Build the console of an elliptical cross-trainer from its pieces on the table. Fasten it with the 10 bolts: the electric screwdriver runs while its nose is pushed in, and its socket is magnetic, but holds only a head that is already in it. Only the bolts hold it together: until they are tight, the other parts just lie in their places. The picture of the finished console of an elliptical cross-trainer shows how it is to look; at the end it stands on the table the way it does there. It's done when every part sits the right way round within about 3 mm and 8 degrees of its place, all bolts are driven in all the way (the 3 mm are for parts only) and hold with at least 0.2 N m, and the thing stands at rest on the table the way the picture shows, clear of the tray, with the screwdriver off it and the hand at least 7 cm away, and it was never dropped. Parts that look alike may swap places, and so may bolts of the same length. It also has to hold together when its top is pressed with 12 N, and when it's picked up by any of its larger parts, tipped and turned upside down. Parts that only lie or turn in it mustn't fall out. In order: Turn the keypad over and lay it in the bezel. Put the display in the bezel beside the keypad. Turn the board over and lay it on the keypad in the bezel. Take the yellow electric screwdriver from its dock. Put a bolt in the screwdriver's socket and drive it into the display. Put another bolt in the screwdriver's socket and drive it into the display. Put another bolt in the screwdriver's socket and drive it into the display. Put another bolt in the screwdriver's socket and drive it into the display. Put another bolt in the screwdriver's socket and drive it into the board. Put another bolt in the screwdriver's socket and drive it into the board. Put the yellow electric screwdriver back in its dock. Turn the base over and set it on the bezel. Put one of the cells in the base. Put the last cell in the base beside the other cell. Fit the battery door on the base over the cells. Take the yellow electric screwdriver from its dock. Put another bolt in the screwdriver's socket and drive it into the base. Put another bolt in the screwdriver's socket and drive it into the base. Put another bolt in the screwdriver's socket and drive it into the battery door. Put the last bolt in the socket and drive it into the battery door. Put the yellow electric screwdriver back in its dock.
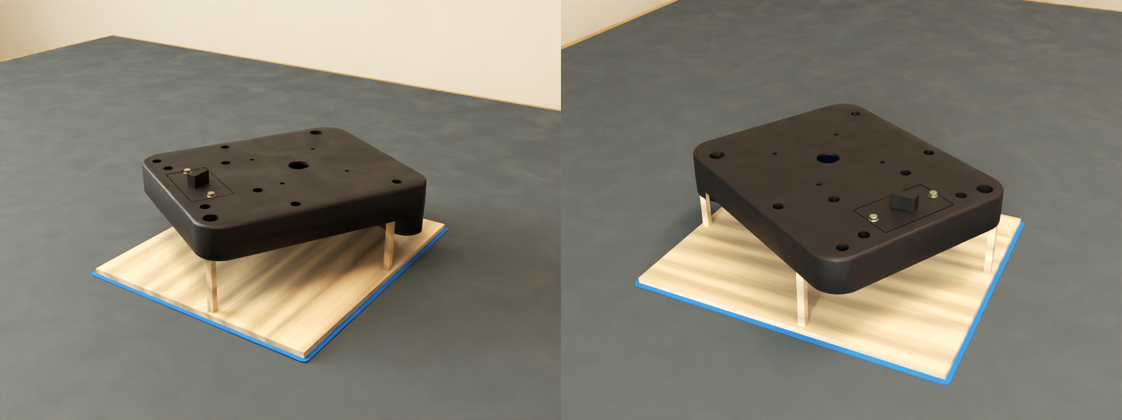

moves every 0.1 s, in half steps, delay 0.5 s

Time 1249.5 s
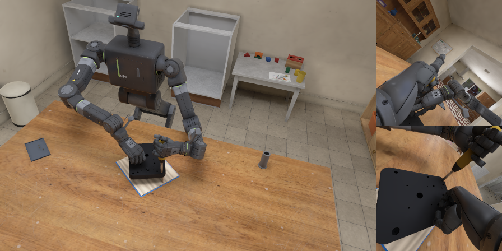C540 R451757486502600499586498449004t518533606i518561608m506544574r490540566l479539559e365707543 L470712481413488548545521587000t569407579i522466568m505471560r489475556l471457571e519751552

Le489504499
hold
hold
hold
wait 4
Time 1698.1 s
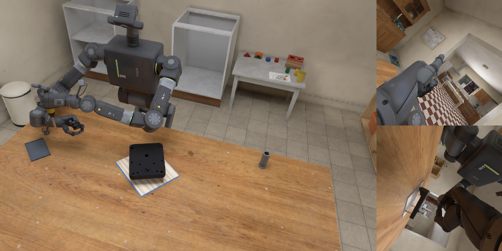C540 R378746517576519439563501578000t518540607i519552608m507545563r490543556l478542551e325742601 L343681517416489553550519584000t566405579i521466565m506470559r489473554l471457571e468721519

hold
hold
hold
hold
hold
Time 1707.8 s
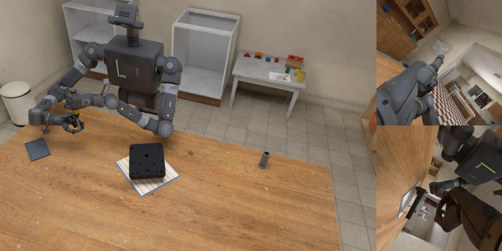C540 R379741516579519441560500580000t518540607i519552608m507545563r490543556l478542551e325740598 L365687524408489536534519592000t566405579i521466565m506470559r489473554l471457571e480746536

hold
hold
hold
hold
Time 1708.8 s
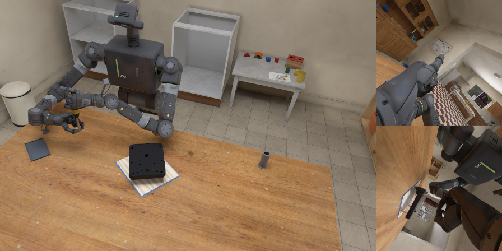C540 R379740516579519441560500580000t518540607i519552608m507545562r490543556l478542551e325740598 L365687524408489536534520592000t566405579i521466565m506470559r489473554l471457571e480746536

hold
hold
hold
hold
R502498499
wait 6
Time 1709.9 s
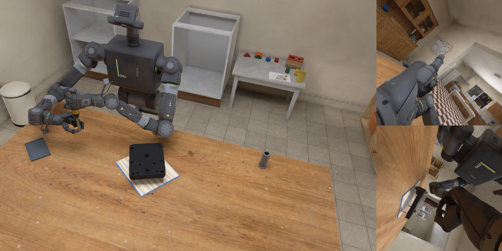C540 R379740516579519441560500580000t518540607i519552608m507545562r490543556l478542551e325740598 L365687524408489536534519592000t566405579i521466565m506470559r489473554l471457571e480746536

R503498503498496501500
R504496505498490501500
R504496505500488500500
R501494504500488500500
R501496502500494500500
R501496502500504500500
R502496501500514500500e489500526
R502496501501522502500
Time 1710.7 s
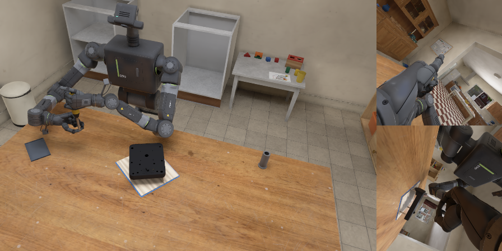C540 R379740517581519445556501583000t518540607i519552608m507545562r490543556l478542551e326740596 L365687524407489536534519592000t566405579i521466565m506470559r489473554l471457571e480746536

R504496501500522500500
R504496501500516500500t501515491
R504496501500506500500
R504496501500496500500
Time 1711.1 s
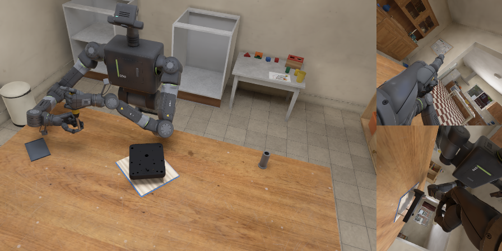C540 R379740516581519444557500582000t518540607i519552608m507545562r490543556l478542551e325740597 L365687524407489536534519592000t566405579i521466565m506470559r489473554l471457571e479746536

R502496501500490500500
R501496502500488500500
R501496502500490500500
Ri504485487
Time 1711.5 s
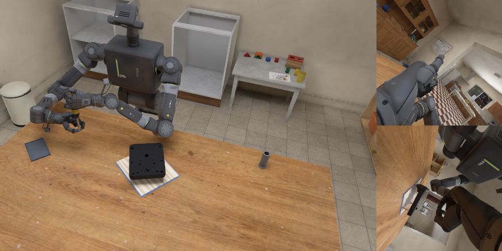C540 R379740516574520436565500576000t518540607i519551608m507545562r490543556l478542551e324740602 L365687524407489536534519592000t566405579i521466565m506470559r489473554l471457571e480746536

hold
hold
hold
hold
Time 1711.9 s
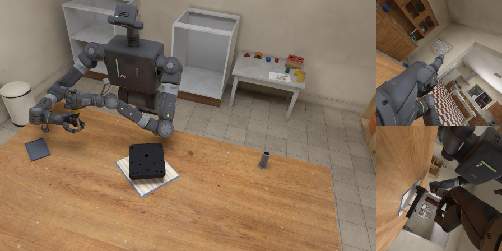C540 R379740516578519441560500580000t518540607i519551608m507545562r490543556l478542551e325740599 L365687524407489536534519592000t566405579i521466565m506470559r489473554l471457571e480746536

L502498501
hold
hold
R502498501
R502500501
hold
R501500504
R501500504
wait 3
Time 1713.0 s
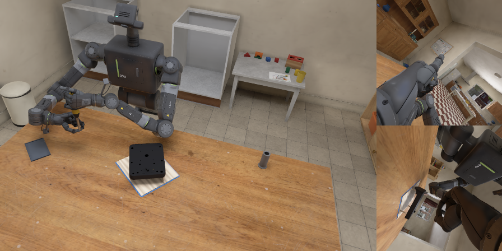C540 R379740516579519442560500580000t518540607i519552608m507545562r490543556l478542551e325740598 L365687524407489536534519592000t566405579i521466565m506470559r489473554l471457571e480746536

hold
hold
R502496501499494502500
R502494501499488502500
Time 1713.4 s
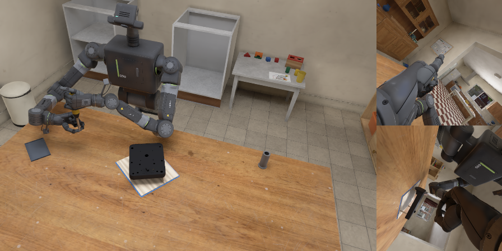C540 R379740517579519442560500580000t518540607i519552608m507545562r490543556l478542551e325740599 L365688524407489536534519592000t566405579i521466565m506470559r489473554l471457571e480746536

R500494500500482500500
R500494500500482500500
R499496498500486500500
Ri504484487
R502496499500506500500
R504496499500516500500
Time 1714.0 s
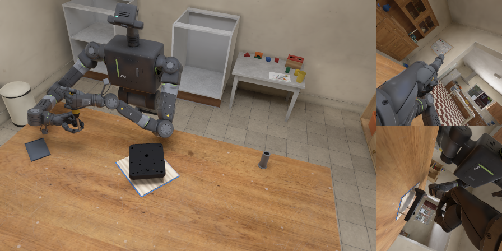C540 R379740517582520447554501584000t518540607i519552608m507545562r490543556l478542551e325739595 L365687524407489536534519592000t566405579i521466565m506470559r489473554l471457571e479746536

R504496501500524500500
R507496502500528500500
R507496504500528500500
R507498504500524500500e490504545
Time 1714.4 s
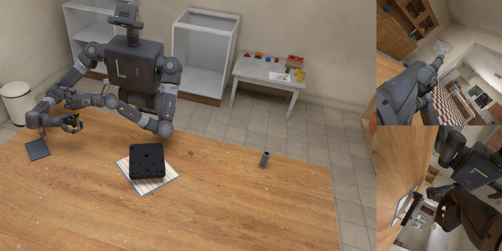C540 R379740516585519451550500587000t518540607i519552608m507545562r490543556l478542551e326738593 L365687524407489536534519592000t566405579i521466565m506470559r489473554l471457571e479746536

R506498505500516500500
hold
R501498504500494500500
R501496504500484500500
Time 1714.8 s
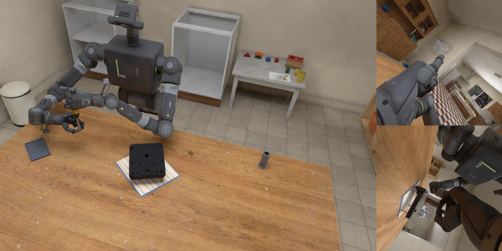C540 R379740516575520437564500577000t518540607i519551608m507545562r490543556l478542551e325741601 L365687524407490536534520592000t566405579i521466565m506470559r489473554l471457571e480746535

R501496502500480500500
R499496498498482501500
R499498498
hold
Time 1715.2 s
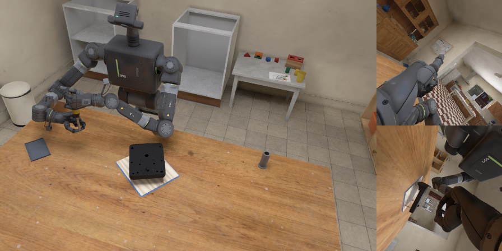C540 R379740516571520433569500573000t518540607i519551608m507545562r490543556l478542551e324740604 L365687524407490536534519592000t566405579i521466565m506470559r489473554l471457571e480746536

hold
R502498501
hold
R502498501
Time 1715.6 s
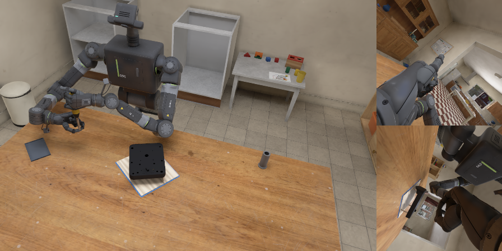C540 R379740516578519441560501580000t518540607i519551608m507545562r490543556l478542551e325740599 L365687524407489536534519592000t566405579i521466565m506470559r489473554l471457571e480746536

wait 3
R501498502500496500500
R499496502500490500500
R498496501500484500500t501514491
R500494500501478502500
R501494498501476502500
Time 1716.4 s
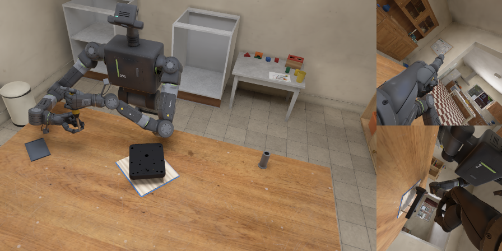C540 R379740516578519441560501580000t518540607i519551608m507545562r490543556l478542551e325740599 L365687524407489536534519592000t566405579i521466565m506470559r489473554l471457571e480746536

R503496497500480500500
R506496498500488500500
R506496500500500500500
R507496502500510500500
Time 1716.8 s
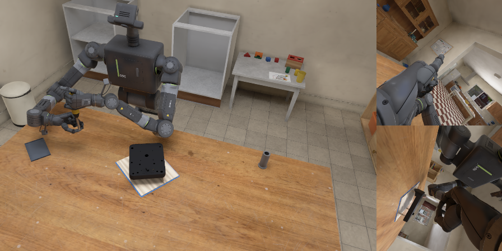C540 R379740516584519449552500585000t518540607i519551608m507545562r490543556l478542551e325738594 L365687524407489536534519592000t566405579i521466565m506470559r489473554l471457571e479746536

R505496503500520500500
R506496505500526500500
R506494505500530500500e483508555
R506496507500532500500
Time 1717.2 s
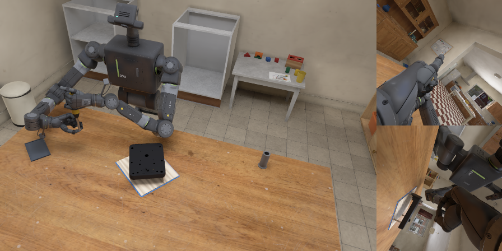C540 R379740516588519456544500590000t518540607i519551608m507545562r490543556l478542551e327737589 L365687524407489536534519592000t566405579i521466565m506470559r489473554l471457571e480746536

R506496507500532500500
R504496505500528500500
R501496504498520501500
R501496504500512500500
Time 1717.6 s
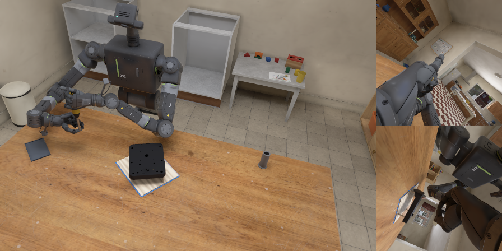C540 R380740516580519443558500581000t518540607i519551608m507545562r490543556l478542551e325740597 L365687524407490536534519592000t566405579i521466565m506470559r489473554l471457571e480746535

R499496502500502500500
R497496503500490500500
R496496499498480501500
R498496499500476500500
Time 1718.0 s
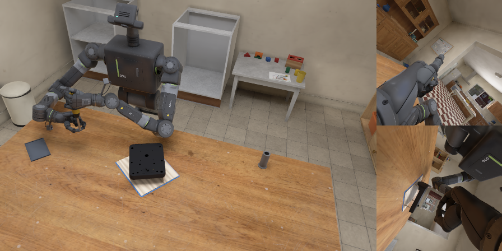C540 R379740516568519429572500569000t518540607i519551608m507545562r490543556l478542551e323741606 L365687524407490536534519592000t566405579i521466565m506470559r489473554l471457571e480746535

R501496498501478502500
R504496499501482502500
R504496501
hold
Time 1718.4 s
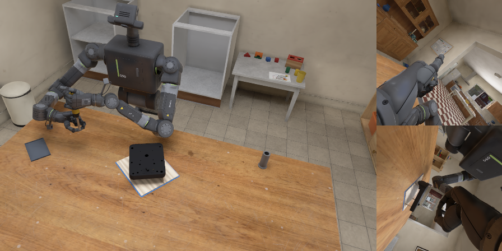C540 R379740517571519432569500572000t517540607i519551608m507545562r490543556l478542551e323741605 L365687524407489536534519592000t566405579i521466565m506470559r489473554l471457571e479746536

R503498503
R502498501
hold
hold
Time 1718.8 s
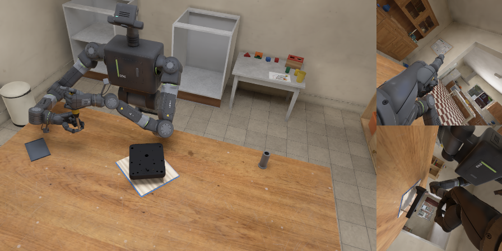C540 R379740516579520441560500580000t518540607i519551608m507545562r490543556l478542551e324740599 L365687524407489536534519592000t566405579i521466565m506470559r489473554l471457571e480746536

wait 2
R503500503
R503508503
R503518503
R502522501
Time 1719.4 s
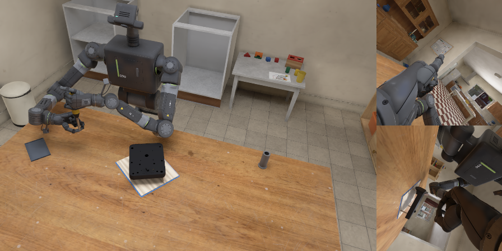C540 R379740516579520441560501580000t517540607i519551608m507545562r490543556l478542551e325740598 L365687524407489536534519592000t566405579i521466565m506470559r489473554l471457571e480746536

R502518501
hold
hold
hold
R502498501
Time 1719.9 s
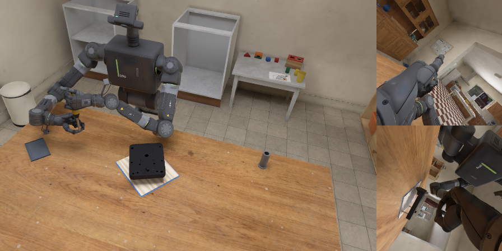C540 R379743516579520441560501580000t517540607i519551608m507545562r490543556l478542551e325741599 L365688524407489536534519592000t566405579i521466565m506470559r489473554l471457571e480746536

hold
hold
R502498501
hold
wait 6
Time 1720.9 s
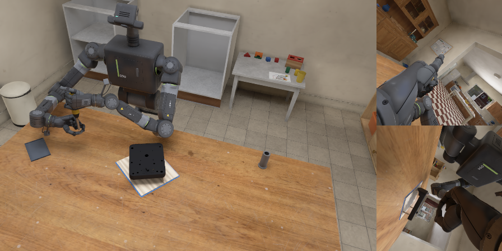C540 R379744516578520441560501580000t517540607i519551608m507545562r490543556l478542551e326741599 L365687524408489536534519592000t566405579i521466565m506470559r489473554l471457571e480746536

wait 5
R502496501
R502490501
R501486502500502500500
R499484502
R499486502500504500500
R501488502
R502490501
hold
R502492501
R502492501
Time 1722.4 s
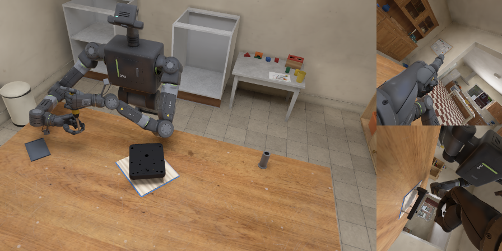C540 R379742517578520441561500580000t517540607i519551608m507545562r490543556l478542551e325740600 L365687524408489536534519592000t566405579i521466565m506470559r489473554l471457571e480746536

hold
hold
R502494501
hold
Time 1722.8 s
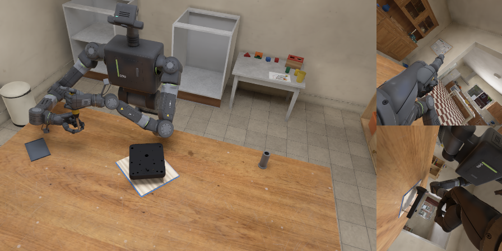C540 R379741517577520440561500579000t517540607i519551608m507545562r490543556l478542551e325740600 L365687524408489536534519592000t566405579i521466565m506470559r489473554l471457571e480746536

hold
R502494501
hold
hold
hold
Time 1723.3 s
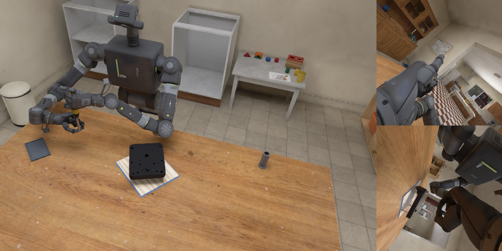C540 R379740517577520440561500579000t517540607i519551608m507545562r490543556l478542551e325740600 L365687524407489536534520592000t566405579i521466565m506470559r489473554l471457571e480746536

R501496502
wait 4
Re496494499
R502498499500496500500
R503500497500490500500
R504498499500486500500
R504496501500488500500
R501496504500496500500
R499496504501506502500
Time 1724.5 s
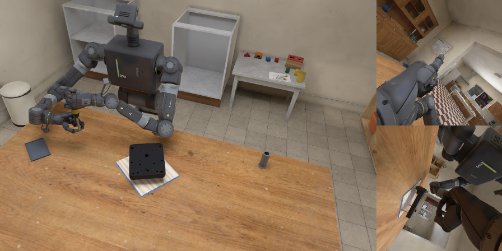C540 R379740517577520440561500579000t517540607i519551608m507545562r490543556l478542551e324740599 L365687524407490536534520592000t566405579i521466565m506470559r489473554l471457571e480746535

R499496504501516502500
R501496502500522500500
R502496501500520500500
R502496499500516500500
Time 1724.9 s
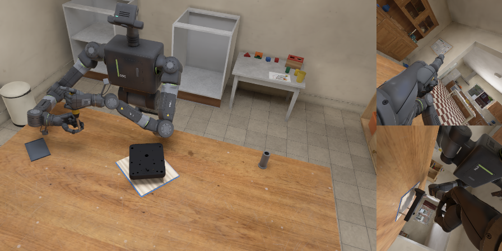C540 R379741516582519446555500583000t517540607i519551608m507545562r490543556l478542551e325739596 L365687524407490536534519592000t566405579i521466565m506470559r489473554l471457571e480746536

R501496498500506500500
R504496499500496500500
R504496501500488500500
R503496503500486500500
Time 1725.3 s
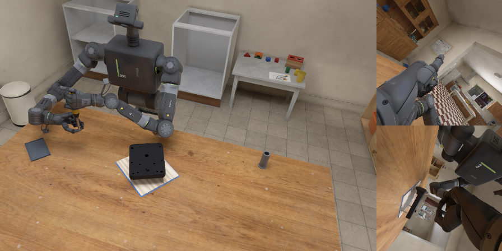C540 R378741516576519438564500577000t517540607i519551608m507545562r490543556l478542551e324740602 L365687524407489536534519592000t566405579i521466565m506470559r489473554l471457571e480746536

hold
hold
hold
hold
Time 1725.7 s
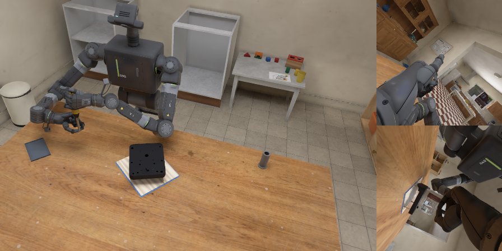C540 R378740516574519436565500576000t517540607i519551608m507545562r490543556l478542551e324740601 L365687524407490536534520592000t566405579i521466565m506470559r489473554l471457571e480746535

hold
hold
hold
hold
R502498501
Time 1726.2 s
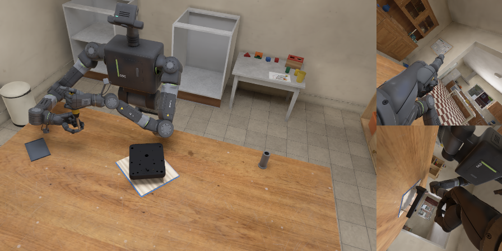C540 R379740516577519440561500579000t517540607i519551608m507545562r490543556l478542551e325740600 L365687524407490536534519592000t566405579i521466565m506470559r489473554l471457571e480746536

R502500501
R502502501
R502502501
R502502501
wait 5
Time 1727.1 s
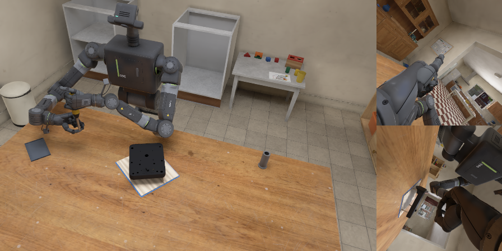C540 R379741516577519440561500579000t517540607i519551608m507545562r490543556l478542551e325740600 L365688524407489536534519592000t566405579i521466565m506470559r489473554l471457571e480746536

R502498501501498502500
R502494501501492502500
R503492503498486501500e498490478
R502492501498482501500
R501494502500482500500
R500494500500488500500
R501496502500498500500
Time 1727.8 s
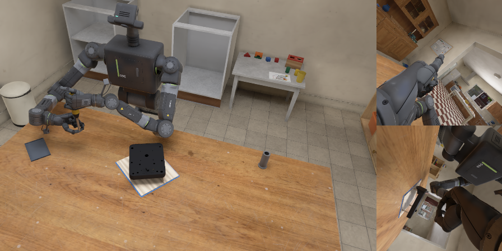C540 R379741516578520440561500579000t517540607i519551608m507545562r490543556l478542551e325740599 L365687524407489536534519592000t566405579i521466565m506470559r489473554l471457571e480746536

R501496502500510500500
R501498502500518500500
R502496499500526500500
R504496499500528500500
